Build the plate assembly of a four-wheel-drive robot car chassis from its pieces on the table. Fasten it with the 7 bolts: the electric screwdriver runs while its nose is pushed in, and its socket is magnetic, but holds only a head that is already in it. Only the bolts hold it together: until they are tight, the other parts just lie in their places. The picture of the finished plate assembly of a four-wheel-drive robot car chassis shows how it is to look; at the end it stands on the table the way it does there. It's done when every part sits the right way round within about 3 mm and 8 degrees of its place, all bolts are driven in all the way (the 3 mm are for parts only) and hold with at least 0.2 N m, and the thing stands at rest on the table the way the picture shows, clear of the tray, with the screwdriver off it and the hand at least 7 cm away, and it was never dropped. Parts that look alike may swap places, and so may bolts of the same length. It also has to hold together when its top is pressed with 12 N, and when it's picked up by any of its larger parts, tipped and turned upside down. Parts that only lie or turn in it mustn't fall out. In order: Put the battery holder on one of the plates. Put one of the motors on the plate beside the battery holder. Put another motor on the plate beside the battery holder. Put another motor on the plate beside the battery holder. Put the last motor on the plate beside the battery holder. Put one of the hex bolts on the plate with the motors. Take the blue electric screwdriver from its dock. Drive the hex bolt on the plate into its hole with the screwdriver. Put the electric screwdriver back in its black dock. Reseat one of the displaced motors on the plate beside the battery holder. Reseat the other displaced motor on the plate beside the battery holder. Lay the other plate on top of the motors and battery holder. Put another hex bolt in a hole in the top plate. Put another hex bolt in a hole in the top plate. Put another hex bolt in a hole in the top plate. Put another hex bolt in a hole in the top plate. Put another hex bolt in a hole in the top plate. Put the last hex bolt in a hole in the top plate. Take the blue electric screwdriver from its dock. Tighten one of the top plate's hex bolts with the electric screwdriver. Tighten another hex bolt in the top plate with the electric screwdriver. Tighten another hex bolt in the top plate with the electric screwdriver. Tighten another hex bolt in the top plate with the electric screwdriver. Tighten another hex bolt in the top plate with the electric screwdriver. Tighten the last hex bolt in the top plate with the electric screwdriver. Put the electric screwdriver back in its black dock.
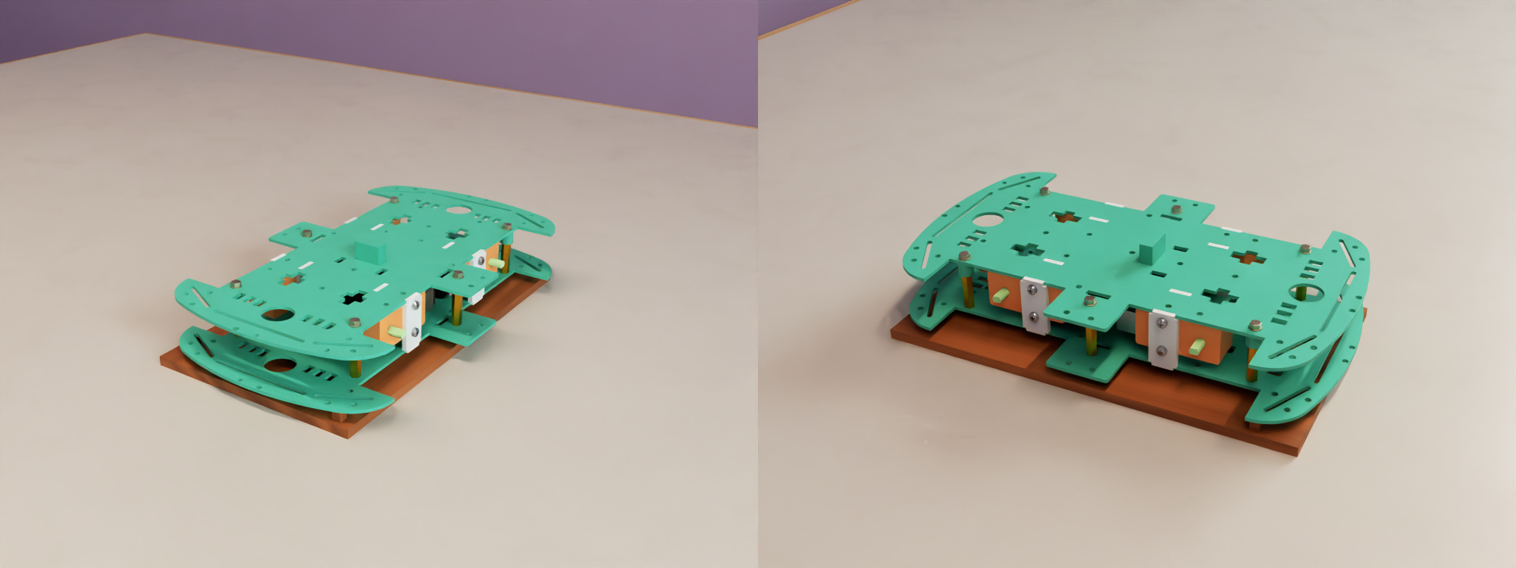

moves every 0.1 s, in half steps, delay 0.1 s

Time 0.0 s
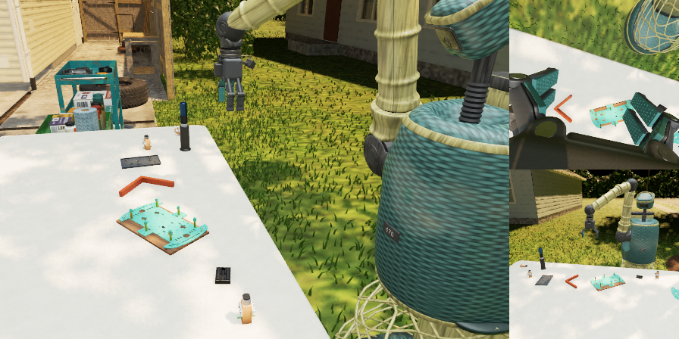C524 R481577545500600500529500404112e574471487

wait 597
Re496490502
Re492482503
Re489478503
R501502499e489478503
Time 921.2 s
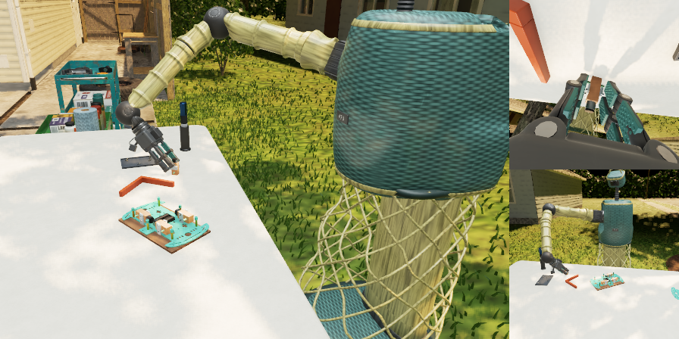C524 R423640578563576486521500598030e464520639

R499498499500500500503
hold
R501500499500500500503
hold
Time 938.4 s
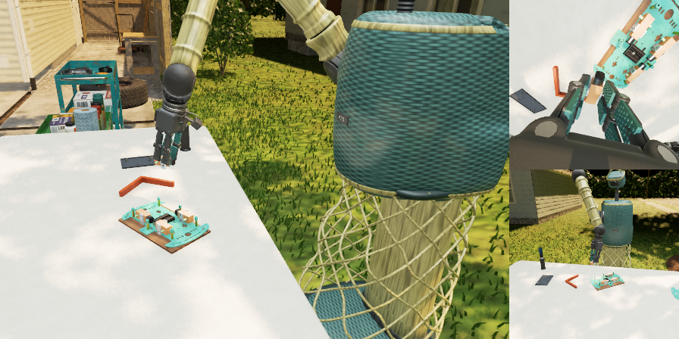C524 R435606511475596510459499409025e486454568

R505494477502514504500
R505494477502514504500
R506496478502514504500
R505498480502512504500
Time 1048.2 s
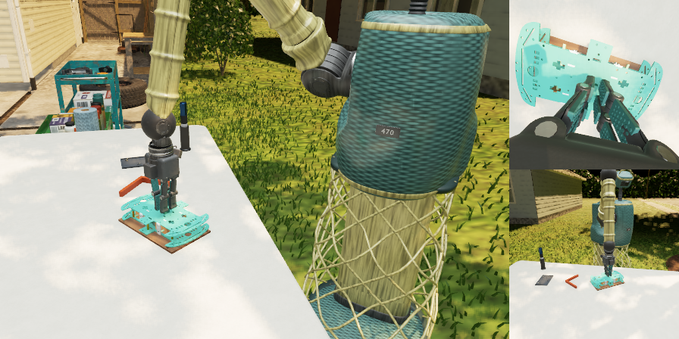C524 R440629484501600500577499436011e471455502

R493420496
R483414489
R469408480
R456408477e548460519
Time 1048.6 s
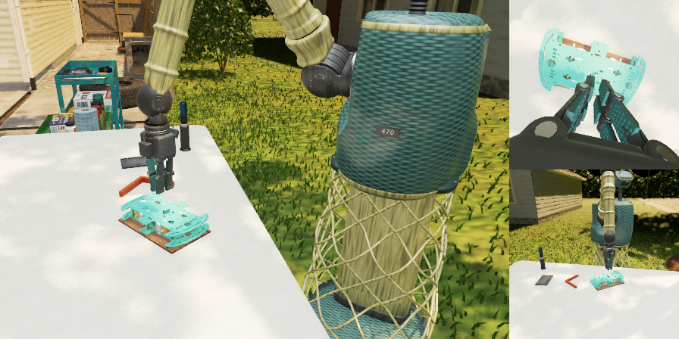C524 R437612483501600499577499436011e482443508

R448410474
R446414473
R446418473
R445418474
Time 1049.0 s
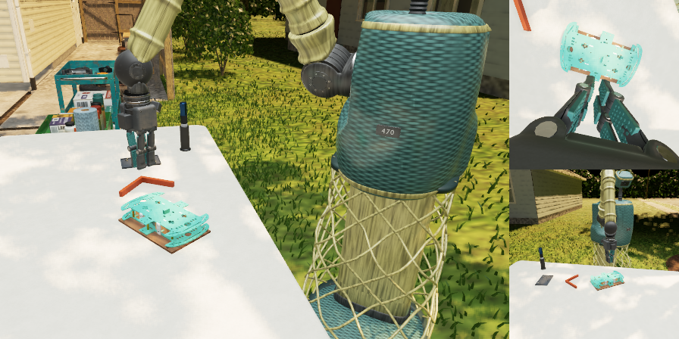C524 R426592477501600500577499436011e489437512

R447420476
R452424475
R461434478
R471452484
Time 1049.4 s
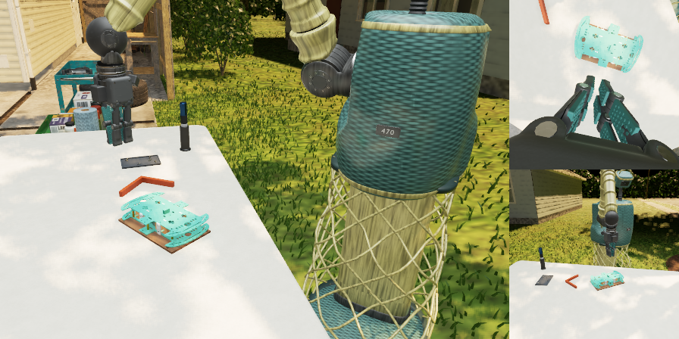C524 R415576472501600500577499436011e492435514

R484472491
R493488496
hold
hold
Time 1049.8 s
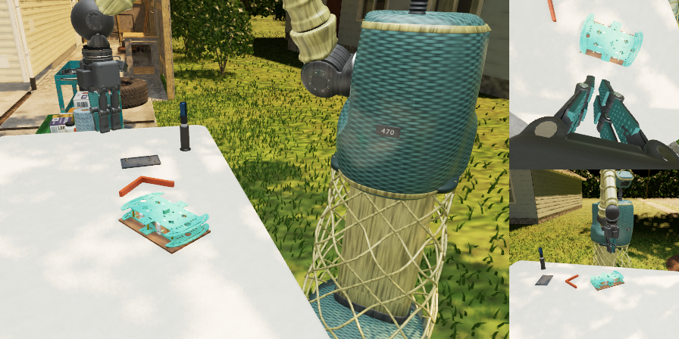C524 R412570470501600500577499436011e493435514

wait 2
B500500501
R504500493 B500500508
R510500471500496500500 B500500520
R520498445500492500500 B500500533
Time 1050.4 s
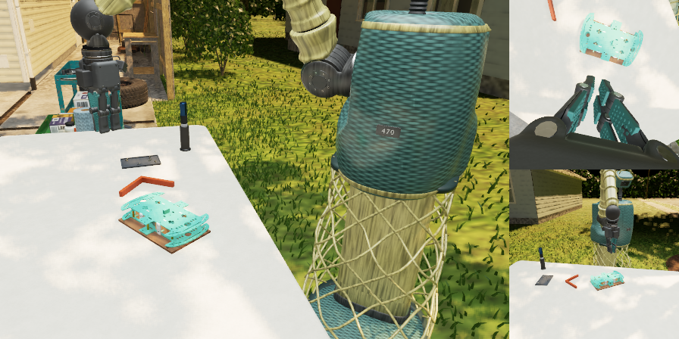C524 R413570466501600499578499438011e493435509

R528498428500490500500 B500500545
R535500426500490500500 B500500557
R537500433500490500500 B500500565
R536498443499490501500 B500500571
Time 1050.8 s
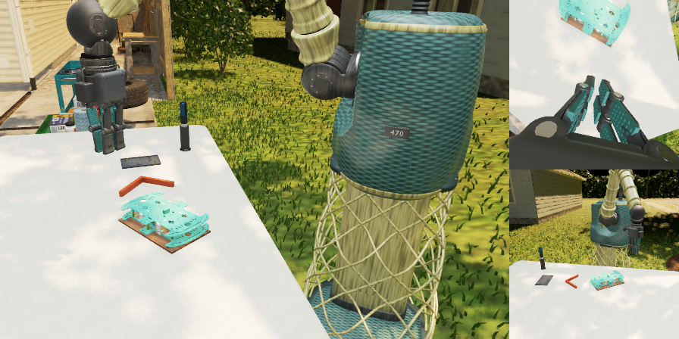C524 R432571425501600500590499456011e502436484

R531498458499492501500 B500500575
R525498469500494500500 B500500577
R516498482 B500500575
R504498498 B500500571
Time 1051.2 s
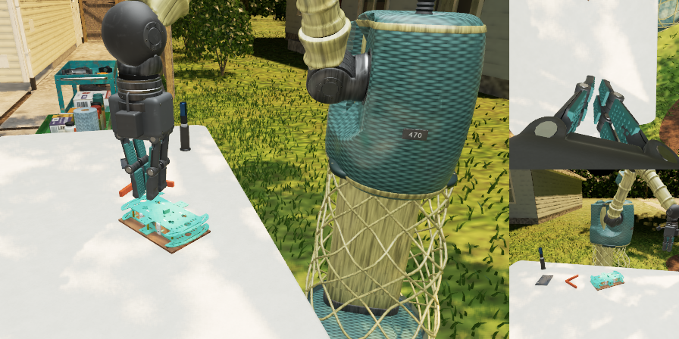C524 R468570380501600501599499483011e518437458

R491498513497502500500 B500500564
R477498522497504500500 B500500556
R463500529500506500500 B500500545
R449500535500508500500e482496514 B500500533
